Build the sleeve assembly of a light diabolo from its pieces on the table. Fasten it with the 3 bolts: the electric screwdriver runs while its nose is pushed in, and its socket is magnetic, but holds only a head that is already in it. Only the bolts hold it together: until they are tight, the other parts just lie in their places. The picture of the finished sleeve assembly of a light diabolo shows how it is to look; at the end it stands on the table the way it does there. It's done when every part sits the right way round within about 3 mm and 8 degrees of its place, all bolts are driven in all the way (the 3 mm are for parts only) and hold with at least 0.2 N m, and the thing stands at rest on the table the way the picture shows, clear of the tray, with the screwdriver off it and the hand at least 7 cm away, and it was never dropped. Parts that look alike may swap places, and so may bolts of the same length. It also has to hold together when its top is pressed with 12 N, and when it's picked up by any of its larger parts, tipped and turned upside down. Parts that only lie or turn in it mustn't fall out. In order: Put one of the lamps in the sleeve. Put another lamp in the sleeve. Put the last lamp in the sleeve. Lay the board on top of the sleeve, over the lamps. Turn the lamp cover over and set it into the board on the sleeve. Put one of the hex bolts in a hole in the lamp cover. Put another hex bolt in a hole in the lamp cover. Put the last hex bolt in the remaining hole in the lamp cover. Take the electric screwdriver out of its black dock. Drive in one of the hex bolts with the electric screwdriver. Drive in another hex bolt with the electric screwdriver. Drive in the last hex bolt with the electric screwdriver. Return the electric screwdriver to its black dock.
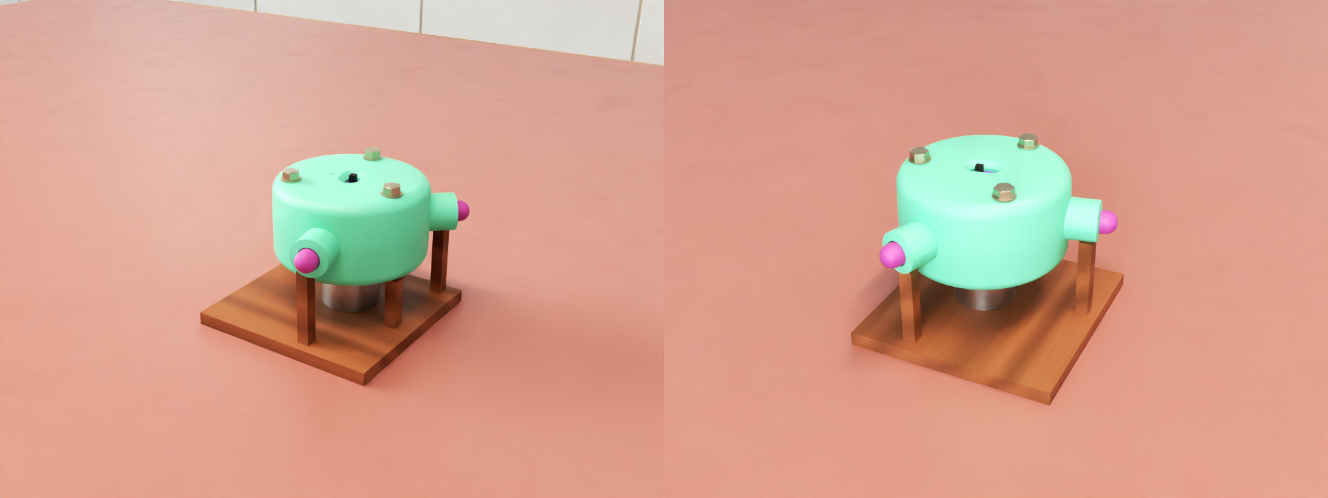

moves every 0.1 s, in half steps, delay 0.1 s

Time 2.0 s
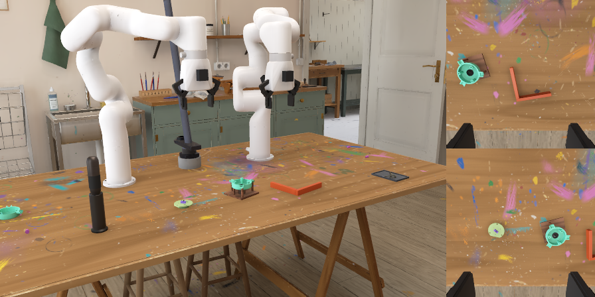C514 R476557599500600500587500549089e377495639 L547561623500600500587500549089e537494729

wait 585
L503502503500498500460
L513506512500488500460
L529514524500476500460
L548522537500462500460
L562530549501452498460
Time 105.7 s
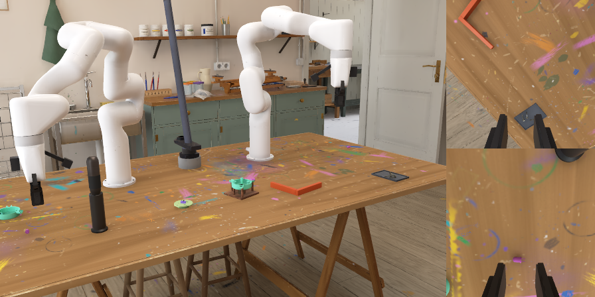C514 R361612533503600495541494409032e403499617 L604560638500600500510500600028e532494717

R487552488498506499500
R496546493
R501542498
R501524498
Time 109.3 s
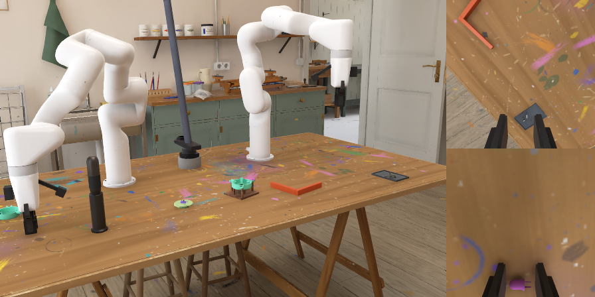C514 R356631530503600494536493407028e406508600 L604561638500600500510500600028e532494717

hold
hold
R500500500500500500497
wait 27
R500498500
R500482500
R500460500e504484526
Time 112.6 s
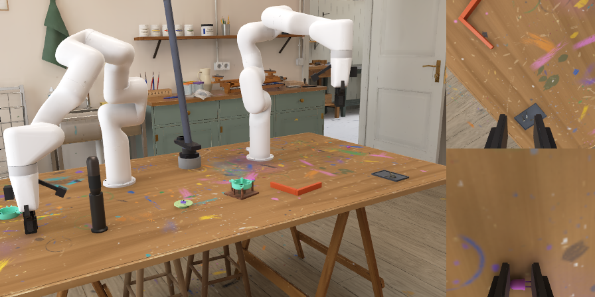C514 R356631531503600494536493407023e406507601 L604561638500600500510500600028e532494717

R500440500
R507434506502500501500
R516434525504498499500
R530442549507494498500
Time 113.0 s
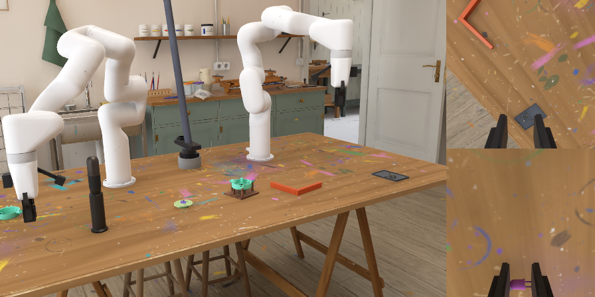C514 R356620531502600494536493407023e406503608 L604561638500600500510500600028e532494717

R533462562507492498500
R539488566509492496500
R544500569510492494500e372484595
R550500577510492494500
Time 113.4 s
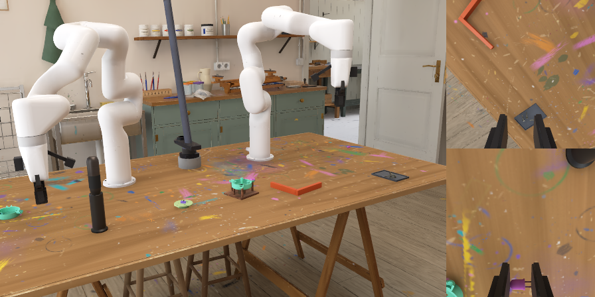C514 R363612542504600498540496408023e394495626 L604561638500600500510500600028e533494717

R557492583507490496500
R573494592510486494500
R577496586510486494500
R586498582510486492500 L500500500
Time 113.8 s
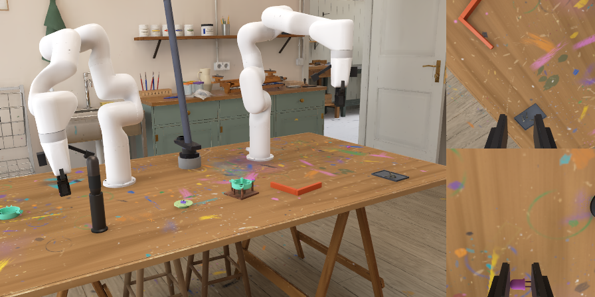C514 R375612558508600504546500411023e371497647 L604561638500600500510500600028e533494717

R593498578510488492500
R598498567510488492500
R604500560512486493500
R608500553513486491500
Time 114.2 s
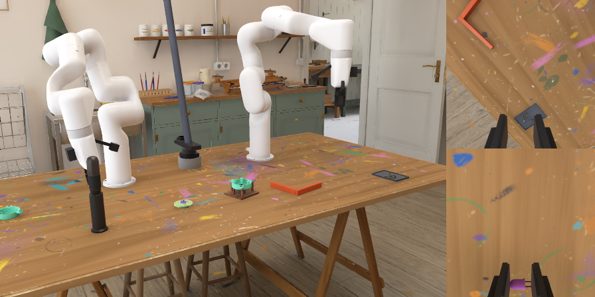C514 R393611574512599510554502416023e365501659 L604561638500600500510500600028e532494717

R610500547511488490500
R613500544509488490500
R610502537509488490500
R611500535509488490500
